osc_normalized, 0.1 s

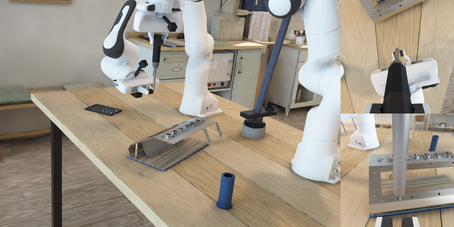R 419 -208 173, -25 94 -22, 97 26 1, 9. L 412 -182 383, 1 -1 -100, 100 0 1, 28. Camera 1229 1119 595, -54 -78 -31, -83 55 8

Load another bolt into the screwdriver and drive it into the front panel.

[0.030, -0.110, -0.003, -0.056, -0.130, 0.042, 0.76, -0.001, -0.003, 0.019, 0.000, 0.000, 0.000, 1.00]
